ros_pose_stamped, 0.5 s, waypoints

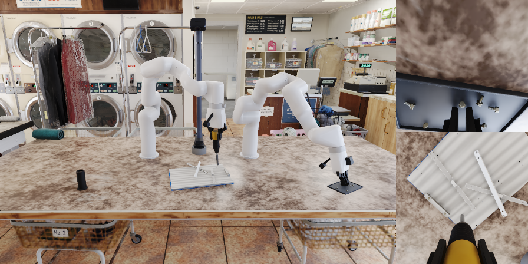R 342 88 223, 0 0 -100, -57 -82 0, 35. L 497 723 32, 25 23 -94, -67 74 1, 8. Camera 1715 -6 627, -96 0 -27, 0 100 0
right_pose: {position: {x: 0.3416, y: 0.0883, z: 0.2228}, orientation: {x: -0.954, y: 0.301, z: 0.001, w: 0.000}}
right_gripper: {position: 0.0352}
left_pose: {position: {x: 0.4968, y: 0.7233, z: 0.0316}, orientation: {x: -0.355, y: 0.919, z: 0.065, w: 0.161}}
left_gripper: {position: 0.0080}

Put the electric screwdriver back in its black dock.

right_pose: {position: {x: 0.3416, y: 0.0884, z: 0.2240}, orientation: {x: -0.954, y: 0.299, z: 0.000, w: 0.001}}
right_gripper: {position: 0.0000}
left_gripper: {position: 0.0090}
